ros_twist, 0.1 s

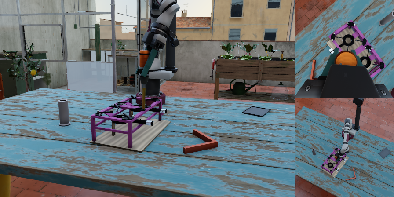R 505 94 243, 29 -33 -90, -75 -66 0, 35. Camera 1343 339 364, -94 -25 -24, -26 97 1

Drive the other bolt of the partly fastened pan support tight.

twist: {linear: {x: 0.000, y: 0.000, z: 0.000}, angular: {x: 0.00, y: 0.00, z: 0.00}}
gripper: {position: 0.000}
